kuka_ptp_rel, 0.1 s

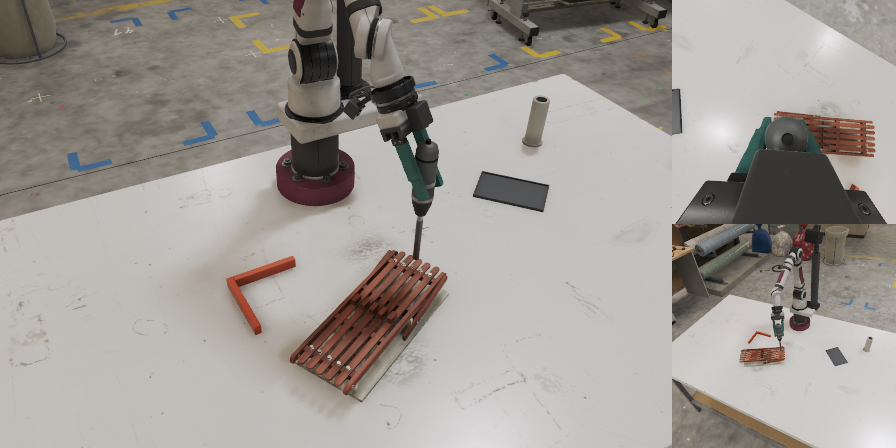R joints 6 1 126 21 37 -66, 377 24 227, 42 21 -88, 46 -89 1, 36. Camera 1057 -483 827, -69 35 -63, 45 89 0

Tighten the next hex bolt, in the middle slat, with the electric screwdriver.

PTP_REL {A1 0.23, A2 0.06, A3 0.44, A4 0.64, A5 -0.39, A6 -0.69}
GRIP(26.0)
